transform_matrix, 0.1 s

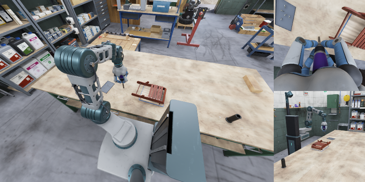R 212 -380 208, -3 -1 -100, -86 51 1, 20, tips 0 -20 155, 20 0 156, 0 19 155, -20 0 154. Base. Head -75 54. Camera -41 92 774, 15 -57 -81, -97 -26 0
matrix: -0.505 -0.863 -0.026 0.212 -0.863 0.505 -0.014 -0.380 0.025 0.015 -1.000 0.208; gripper: 0.020; thumb: 0.000 -0.020 0.155; index: 0.020 0.000 0.156; middle: 0.000 0.019 0.155; ring: -0.020 0.000 0.154
base: 0.000 0.000 0.000
head: -1.310 0.942

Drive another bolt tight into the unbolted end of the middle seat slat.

matrix: -0.388 -0.921 -0.012 0.264 -0.921 0.389 -0.023 -0.384 0.026 0.003 -1.000 0.208; gripper: 0.005; thumb: 0.000 0.006 0.139; index: -0.017 -0.011 0.129; middle: 0.000 -0.008 0.138; ring: 0.017 -0.010 0.127
